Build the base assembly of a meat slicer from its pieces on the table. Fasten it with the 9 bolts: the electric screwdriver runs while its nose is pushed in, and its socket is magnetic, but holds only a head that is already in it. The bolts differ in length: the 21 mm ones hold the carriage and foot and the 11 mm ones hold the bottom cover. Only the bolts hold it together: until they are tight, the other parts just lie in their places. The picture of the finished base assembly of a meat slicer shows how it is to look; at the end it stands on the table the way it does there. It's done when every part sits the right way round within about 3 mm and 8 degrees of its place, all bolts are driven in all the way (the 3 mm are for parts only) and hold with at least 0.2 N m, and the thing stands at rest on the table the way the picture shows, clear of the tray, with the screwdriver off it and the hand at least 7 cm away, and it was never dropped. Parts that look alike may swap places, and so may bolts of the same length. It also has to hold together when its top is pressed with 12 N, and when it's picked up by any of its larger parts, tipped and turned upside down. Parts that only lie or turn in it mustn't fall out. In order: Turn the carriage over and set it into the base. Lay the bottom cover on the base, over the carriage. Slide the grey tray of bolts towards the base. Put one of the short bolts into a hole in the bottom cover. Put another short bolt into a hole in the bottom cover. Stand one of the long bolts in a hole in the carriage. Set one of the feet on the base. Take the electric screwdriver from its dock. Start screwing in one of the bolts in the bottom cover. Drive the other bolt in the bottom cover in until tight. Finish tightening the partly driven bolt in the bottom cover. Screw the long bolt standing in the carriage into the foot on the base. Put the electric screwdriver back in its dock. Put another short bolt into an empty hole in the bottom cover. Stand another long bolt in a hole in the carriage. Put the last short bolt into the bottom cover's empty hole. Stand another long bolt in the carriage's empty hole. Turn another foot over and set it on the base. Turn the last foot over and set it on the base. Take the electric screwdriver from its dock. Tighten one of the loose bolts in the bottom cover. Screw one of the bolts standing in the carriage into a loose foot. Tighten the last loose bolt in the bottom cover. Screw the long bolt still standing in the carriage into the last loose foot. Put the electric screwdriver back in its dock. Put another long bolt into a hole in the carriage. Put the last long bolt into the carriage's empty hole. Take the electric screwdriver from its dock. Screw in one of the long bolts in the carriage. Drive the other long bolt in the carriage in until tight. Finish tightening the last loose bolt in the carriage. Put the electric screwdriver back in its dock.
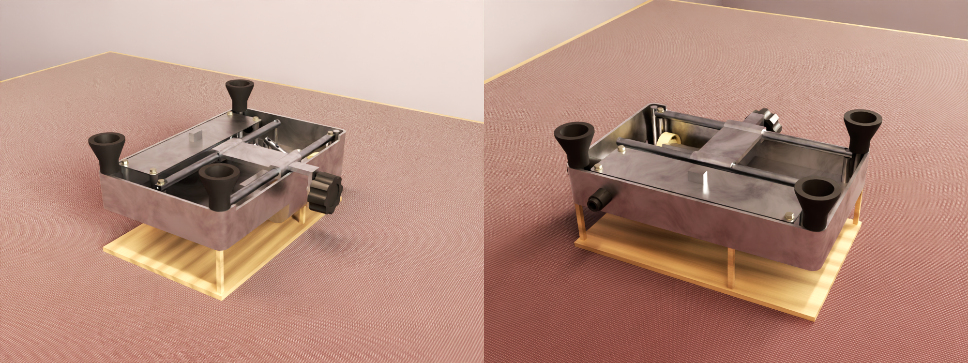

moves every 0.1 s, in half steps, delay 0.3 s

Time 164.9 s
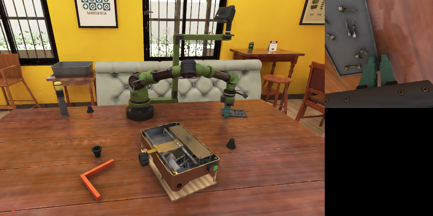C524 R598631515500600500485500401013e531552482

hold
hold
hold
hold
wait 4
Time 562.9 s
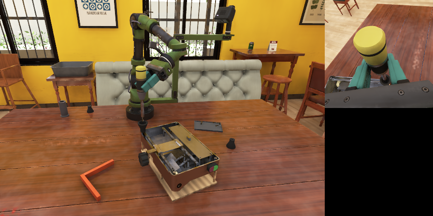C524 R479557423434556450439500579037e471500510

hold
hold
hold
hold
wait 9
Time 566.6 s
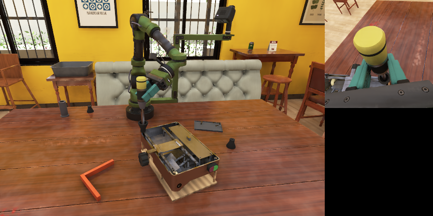C524 R479567424434555449439500579037e472501506

R500506502
R500508502
R498510500
R500508500
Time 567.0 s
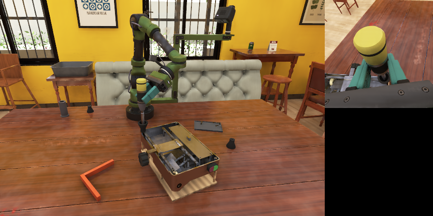C524 R479569424434555449439500579037e472501505

hold
R500506502
hold
R498506502
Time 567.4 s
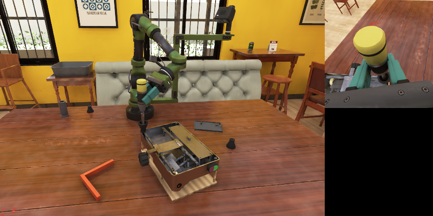C524 R479570424434555449439500579037e472501505

hold
R496506503
hold
R496508501
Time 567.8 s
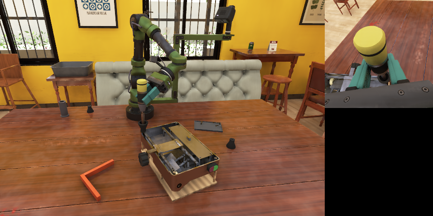C524 R479570424434555449439501579037e472501504

hold
hold
R498506500
hold
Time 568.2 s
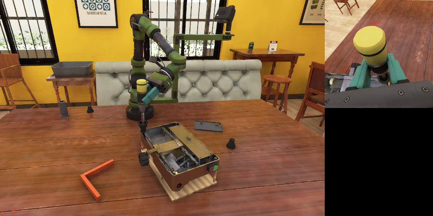C524 R479570424434555449439501579037e472501505

R500508500
hold
R498506502
hold
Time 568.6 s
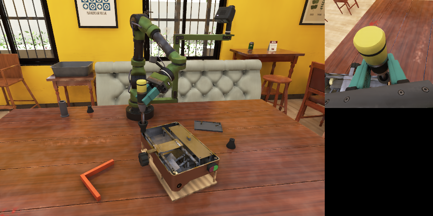C524 R479570424434555449439501579037e472501504

hold
hold
hold
hold
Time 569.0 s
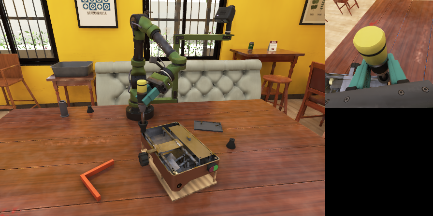C524 R479570424434555449439501579037e472501504

hold
hold
R498508500
R498510500
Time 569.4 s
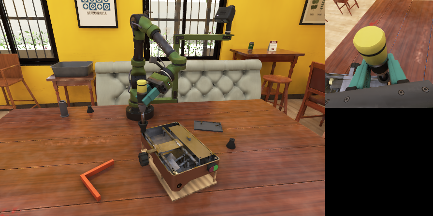C524 R479571424434555449439501579037e472501504

R498510502
hold
hold
hold
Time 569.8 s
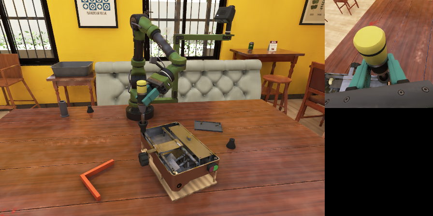C524 R479571424434555449439501579037e472501504

hold
R498508500
hold
hold
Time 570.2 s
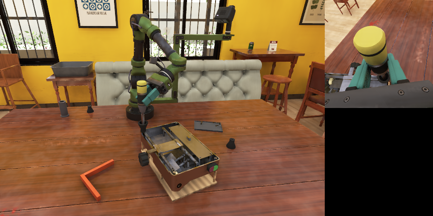C524 R479571424434555449439501579037e472501504

hold
R498508500
hold
hold
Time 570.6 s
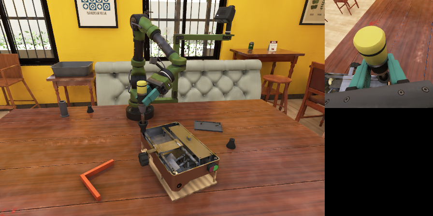C524 R479571424434555449439501579037e472501504

hold
hold
hold
hold
